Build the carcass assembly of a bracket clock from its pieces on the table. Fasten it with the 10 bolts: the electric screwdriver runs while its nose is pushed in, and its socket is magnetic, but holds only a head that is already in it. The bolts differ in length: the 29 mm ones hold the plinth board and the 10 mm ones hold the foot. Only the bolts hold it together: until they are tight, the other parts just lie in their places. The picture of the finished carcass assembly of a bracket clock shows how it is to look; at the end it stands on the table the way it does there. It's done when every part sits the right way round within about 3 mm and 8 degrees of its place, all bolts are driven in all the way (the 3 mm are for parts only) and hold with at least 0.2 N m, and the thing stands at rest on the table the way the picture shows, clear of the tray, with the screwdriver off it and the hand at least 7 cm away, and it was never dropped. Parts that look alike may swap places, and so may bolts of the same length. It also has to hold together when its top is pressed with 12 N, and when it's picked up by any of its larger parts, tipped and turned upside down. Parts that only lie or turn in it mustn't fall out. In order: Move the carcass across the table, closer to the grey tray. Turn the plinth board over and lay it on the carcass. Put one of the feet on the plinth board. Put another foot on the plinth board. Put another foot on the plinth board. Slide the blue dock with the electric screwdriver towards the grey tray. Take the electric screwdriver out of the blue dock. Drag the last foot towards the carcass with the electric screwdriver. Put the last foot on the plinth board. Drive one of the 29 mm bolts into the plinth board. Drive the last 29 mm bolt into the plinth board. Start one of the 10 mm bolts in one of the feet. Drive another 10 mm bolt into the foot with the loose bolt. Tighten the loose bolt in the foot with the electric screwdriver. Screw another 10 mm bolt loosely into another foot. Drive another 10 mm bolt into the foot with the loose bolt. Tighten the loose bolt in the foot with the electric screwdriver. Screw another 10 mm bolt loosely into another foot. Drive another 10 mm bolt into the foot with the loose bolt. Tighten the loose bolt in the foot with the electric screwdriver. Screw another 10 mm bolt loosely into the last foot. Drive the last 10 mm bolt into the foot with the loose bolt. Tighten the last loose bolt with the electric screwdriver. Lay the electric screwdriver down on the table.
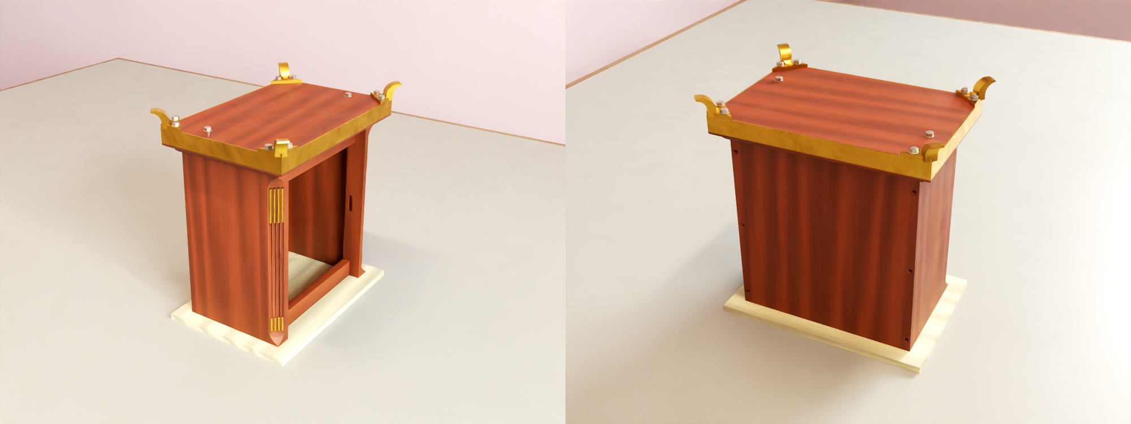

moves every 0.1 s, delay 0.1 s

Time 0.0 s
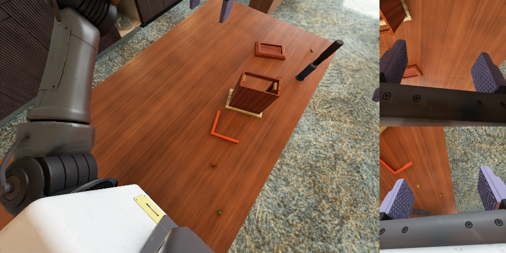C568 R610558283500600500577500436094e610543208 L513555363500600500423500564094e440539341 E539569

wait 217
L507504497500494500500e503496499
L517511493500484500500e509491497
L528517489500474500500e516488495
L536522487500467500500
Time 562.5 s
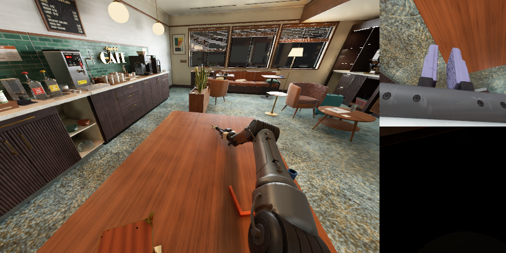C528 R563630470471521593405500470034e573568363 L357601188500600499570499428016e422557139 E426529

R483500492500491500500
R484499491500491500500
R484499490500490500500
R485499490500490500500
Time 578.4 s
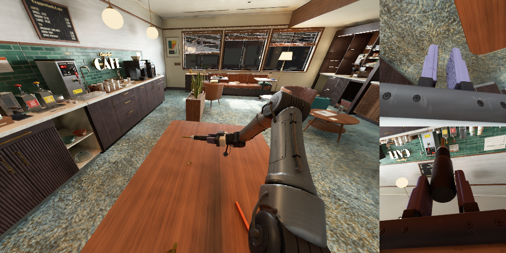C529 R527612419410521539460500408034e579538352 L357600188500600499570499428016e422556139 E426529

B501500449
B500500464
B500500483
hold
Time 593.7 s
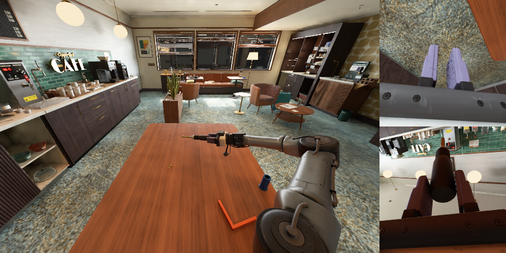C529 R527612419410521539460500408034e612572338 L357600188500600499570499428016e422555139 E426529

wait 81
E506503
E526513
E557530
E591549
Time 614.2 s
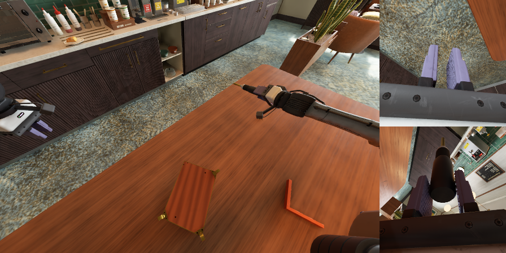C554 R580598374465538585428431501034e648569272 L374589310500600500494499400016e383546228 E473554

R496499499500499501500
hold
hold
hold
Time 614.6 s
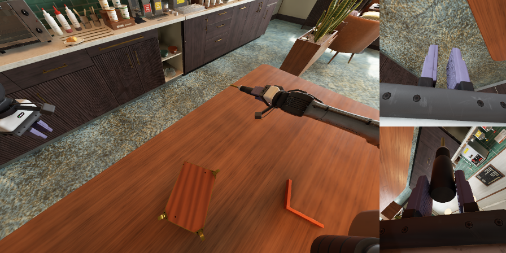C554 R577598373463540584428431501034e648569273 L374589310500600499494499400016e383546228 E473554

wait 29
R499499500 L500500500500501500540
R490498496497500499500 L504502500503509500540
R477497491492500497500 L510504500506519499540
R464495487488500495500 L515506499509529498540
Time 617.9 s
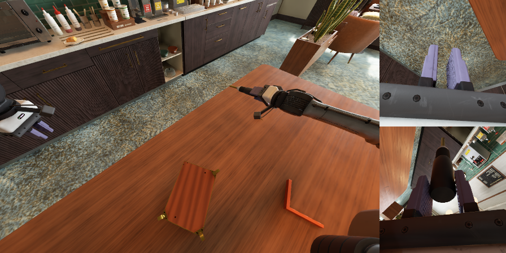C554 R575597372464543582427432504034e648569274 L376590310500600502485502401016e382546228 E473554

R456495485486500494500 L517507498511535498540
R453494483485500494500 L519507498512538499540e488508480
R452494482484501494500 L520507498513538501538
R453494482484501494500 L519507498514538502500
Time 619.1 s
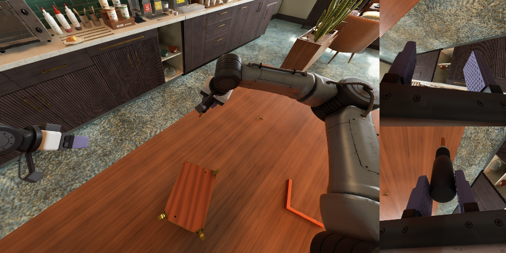C554 R516592349487594532413474542034e604560316 L400598307522586546404511525070e370560207 E473554

R454494481484501494500 L519508498520532514500
R454494479486500495500 L519507497521531515500
R455496478488500495500 L519506497522529516500e497510489
R456498477490500496500 L519506497522528517500
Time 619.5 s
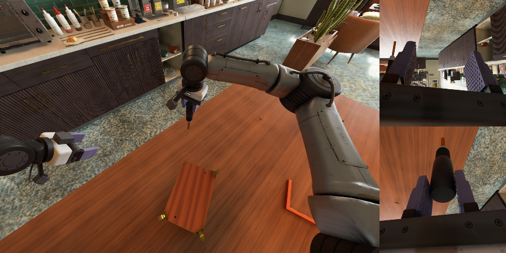C554 R497590341495599510412491547034e581557323 L408601306529576558427479565070e368566203 E473554

R456500475493500497500 L519506498522527519500
R458502472496500499500e458497500 L519507498523526520500
R459503470 L519506497524525521500
R460505469499500500500 L519506496524524521500
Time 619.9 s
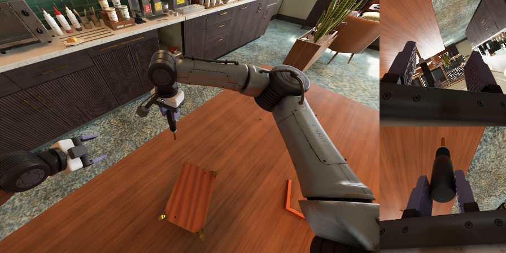C554 R479591330499600500412499548034e562556325 L416604305535564569466440572070e367570199 E473554

R460506469 L519505497524523522500e499507495
R461505470e461499493 L518505497525521523500
R462504471 L518506497525519524500
R469503476 L518506497526518525500
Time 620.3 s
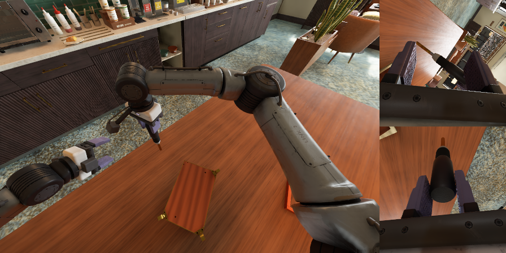C554 R462593317499600499412500548034e545556323 L424606303540549577512414549070e367573197 E473554

R478504483 L518507497526517525500
R489501491 L519506497526515526500
L520506497527513526500
L519505497527512527500
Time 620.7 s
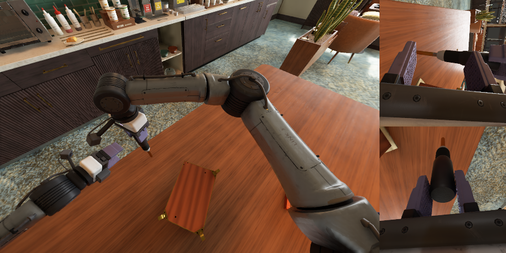C554 R453594310499600500412500548034e535556320 L432609302543534583553416507070e368581196 E473554

L519505496527510527500
R499499500 L518505497528508528500
L518505497528507528500
L517505497527506528500
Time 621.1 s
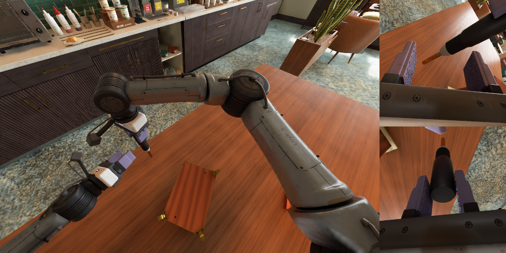C554 R453594310499600499412499548034e535556320 L440612301545518588580449469070e371595194 E473554

L517505497526504527500
L514504497522503522500
L511503497517502516500
L505502499510501509500
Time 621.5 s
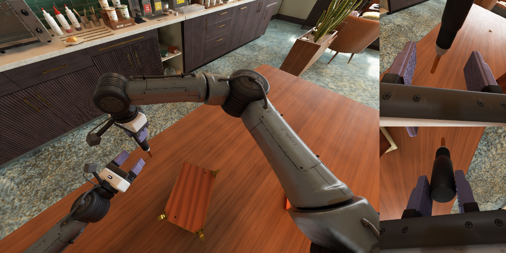C554 R453595310499600499412500548034e534556320 L446614299547503588588493453070e375609193 E473554

hold
hold
hold
hold
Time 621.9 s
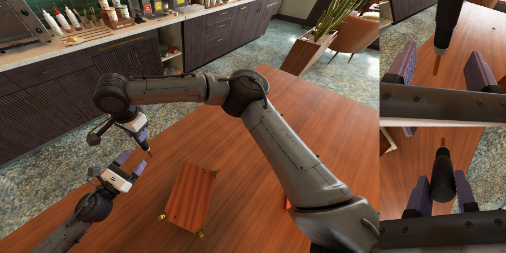C554 R453594310499600500412499548034e534556320 L447614299547501588588501453070e377613192 E473554

hold
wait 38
L500500501500500500486
L504499507
L508498516500500500474
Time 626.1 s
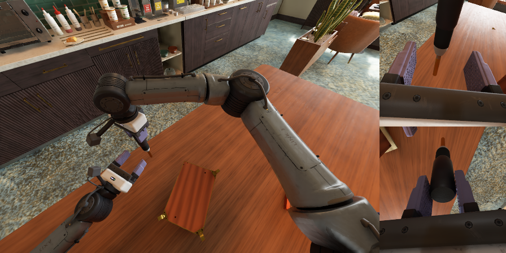C554 R453595310499600499412499548034e534556320 L447614300547501588588500453070e377613192 E473554

L510497521
L510498521
L510499518
L509500517
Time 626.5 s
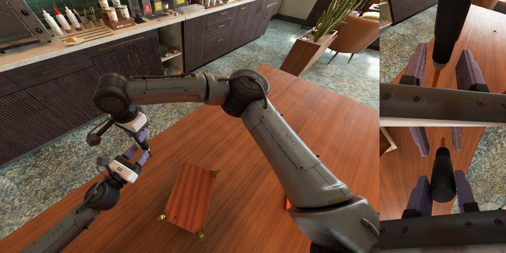C554 R453594310499600500412500548034e534556320 L451613308547500588588501453044e379613201 E473554

L508500514
L506500511
L503500507
hold
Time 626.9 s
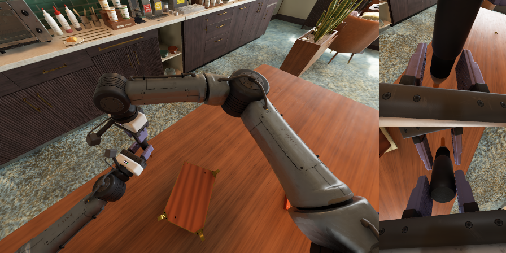C554 R453594310499600500412500548034e534556320 L454613313547501588588500453044e382613208 E473554

hold
L499500499500500500460
L500500500500500500460
L500500500500500500460
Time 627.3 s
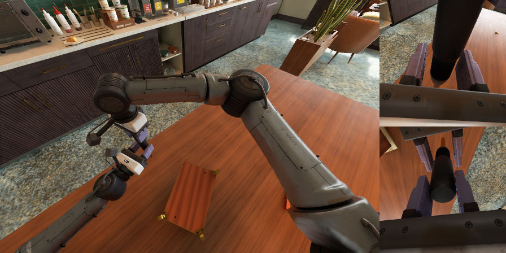C554 R453595310499600500412499548034e534556320 L454613313547501588588500453044e382613208 E473554

hold
L500500500500500500464
R500500500
hold
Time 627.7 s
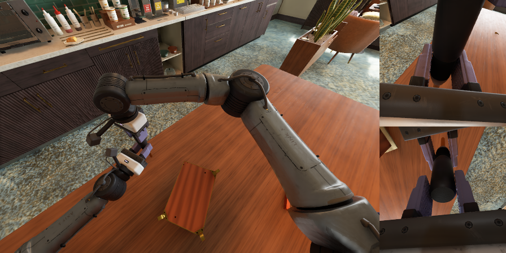C554 R453595310499600499412500548034e534556320 L455613313547501588588500453030e382613208 E473554

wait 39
R500500500500501500526
hold
hold
R500500500500500500500
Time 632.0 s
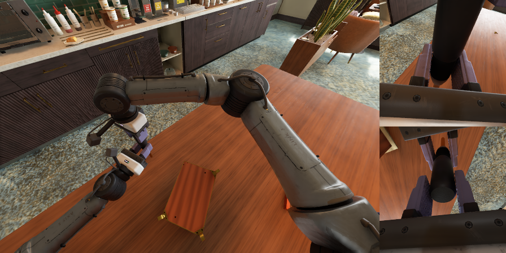C554 R453595310499600499412500548034e534556320 L455613313548501588588500452030e382613208 E473554

hold
L500499500
hold
hold
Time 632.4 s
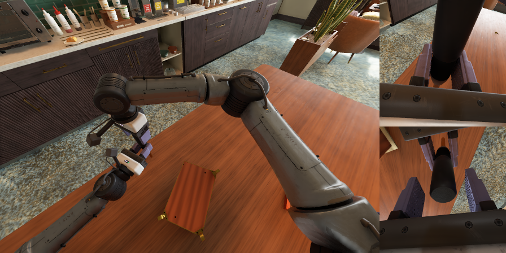C554 R454595310499600499412500548060e534556320 L455613313547501588588500453030e382613208 E473554

R500494501
R500482501
R503474502500503500500e502483498
R510476506500509500500
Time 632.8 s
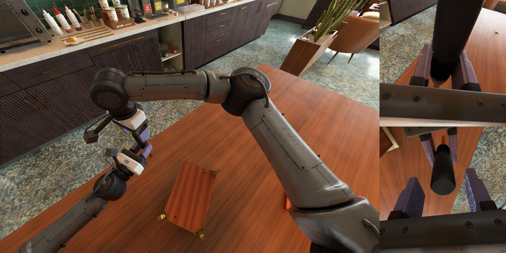C554 R454590310499600499412500548060e534554320 L455613313547501588588500453030e382613208 E473554

R522487512500519500500
R534503518500529500500
R542515522499536499500
R545519523499539499500e546506509
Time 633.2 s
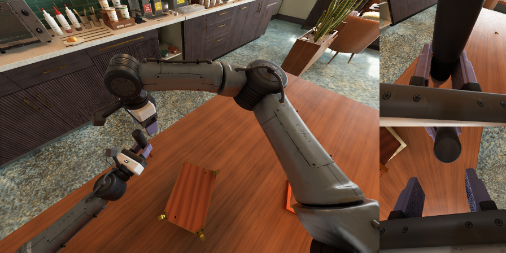C554 R464587316499600500432500574060e543551321 L455613313547501588588500453030e382613208 E473554

R545518523500539500500
R545517523500539500500
R546518523500539499500
R545518523499539499500
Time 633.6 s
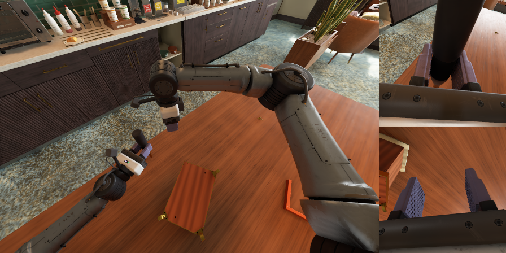C554 R484595326499600500484500599060e563554324 L455614313547501588588500453030e382613208 E473554

R544519523499538500500e543507497
R544519522500538500500
R544518522500539499500
R544519523500539499500
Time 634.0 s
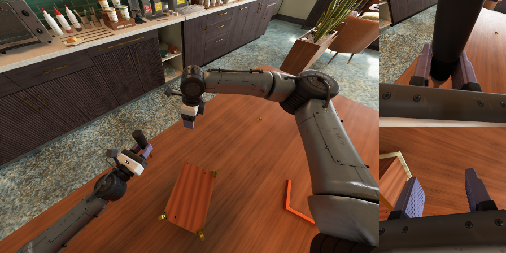C554 R503604335499600500540501592060e582558323 L455614313547501588588500453030e382614208 E473554

R544518524500539500500
R544518524500539500500
R545518523500539499500e532506488
R545518522500539499500
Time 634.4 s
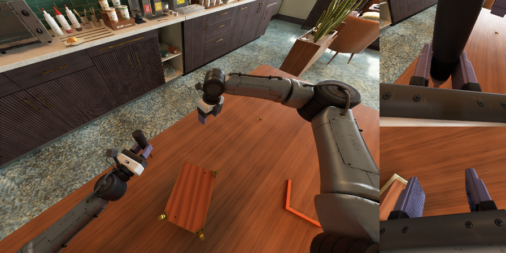C554 R521612344499600500583501555060e597563319 L455614313547501588588500453030e382614208 E473554

R544517522500538500500
R545518522500538500500
R545518523500539500500
R544518522500538500500
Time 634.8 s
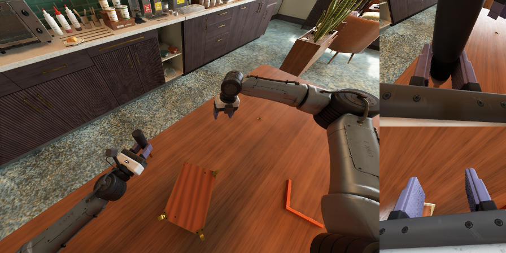C554 R541619354500600500600500501060e610566313 L455614313547501588588500453030e382613208 E473554

R544517523500538500500e518504488
R545517523500539499500 Le500502500
R545518523500539499500e513504491
R544520522500539500500
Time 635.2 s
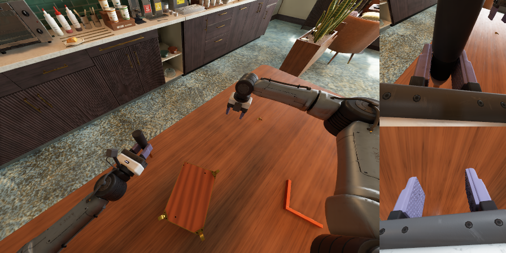C554 R560626363500600499584500446060e618568308 L455614313547501588588500453030e382613208 E473554

R543518522501538500500
R545519523501538499500
R545518524500538499500
R545518524500539500500
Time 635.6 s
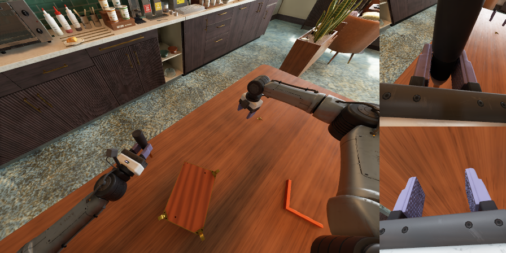C554 R579635373500600500542500409060e621572306 L455614313547501588588500453030e382614208 E473554

R544518523501538500500
R543517522501537500500e494505504
R538515520500533499500
R528511516501525499500
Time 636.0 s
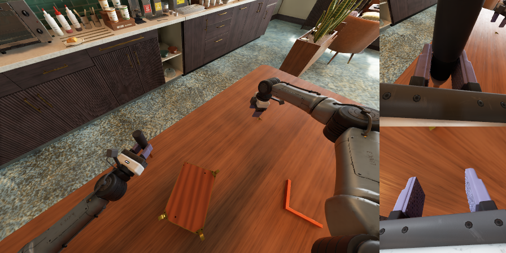C554 R598643382500600500488500401060e620576306 L455615313547501588588500453030e383615208 E473554

R517508510501516500500
R507503504500507500500
R501501501500502500500
hold
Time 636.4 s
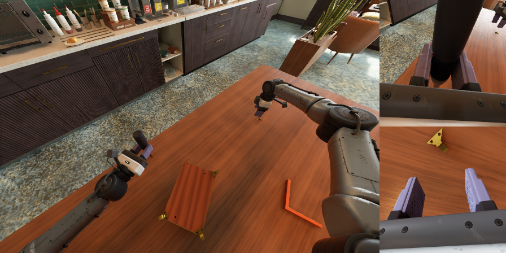C554 R604646386500600499468500405060e617578308 L455615313547501588588500453030e383615208 E473554

R500499501
hold
hold
R499500500
hold
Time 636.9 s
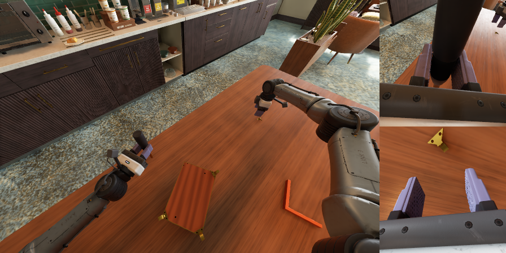C554 R604646386500600500468500405060e617578308 L455615313547501588588500453030e383615208 E473554

hold
hold
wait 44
R500501500500498500460 L498499499500499500500
R502503498500491499500 L489498495500495500500
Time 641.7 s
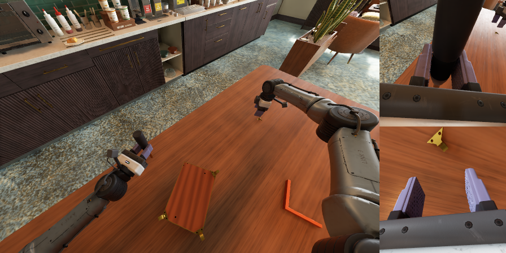C554 R604646386500600500468500405060e617578308 L455615313547501588588500453030e383615208 E473554

R504505495500484498500 L481497490500490500500
R505507493500477497500 L476496486500488500500
R505508492500473497500 L476496485500488500500
R505508493500475498500 L476495486500488500500
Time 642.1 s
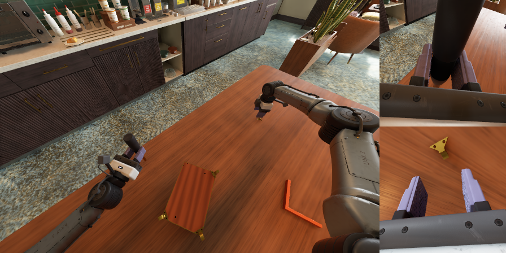C554 R606648384503600501494501400047e619578307 L446614309534501594594500466030e381615202 E473554

R505509495500480498500 L475495487500487500500
R503512497500489499500 L475496487500487500500
R500513499 L476496487501487500500
R499509500 L478496488501489500500
